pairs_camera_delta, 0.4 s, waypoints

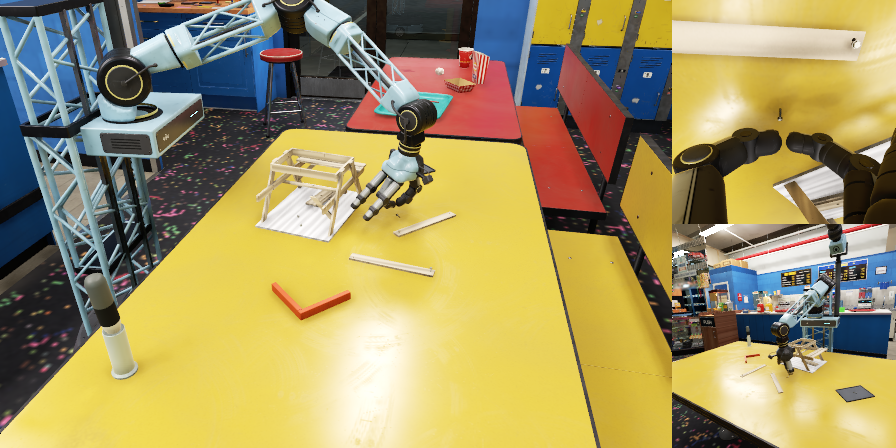R 172 -54 1504, -13 80 58, -84 22 -50, 4, tips 0 -15 157, 30 125 157, 0 12 160, -30 125 157. Base. Camera 729, -1 -87 -49

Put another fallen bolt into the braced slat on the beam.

position x=+5 y=+28 z=+12 rotation rx=+0.0 ry=+0.4 rz=+0.2 grip=+1 thumb thumb_x=+0 thumb_y=-1 thumb_z=+0 index index_x=+0 index_y=+0 index_z=+0 middle middle_x=+0 middle_y=+0 middle_z=+0 ring ring_x=+0 ring_y=-1 ring_z=+1
